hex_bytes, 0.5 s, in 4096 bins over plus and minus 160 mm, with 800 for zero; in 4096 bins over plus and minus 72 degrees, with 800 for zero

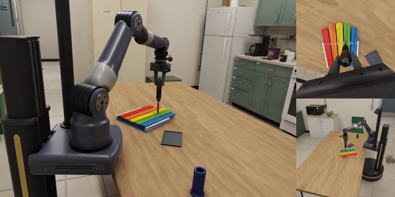R 77 303 1257, 0 100 -1, 89 0 -46, 34. Base. Camera 522, 1 30 95, 100 -4 0

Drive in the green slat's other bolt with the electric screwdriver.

7E3809815800800800FFD800800800
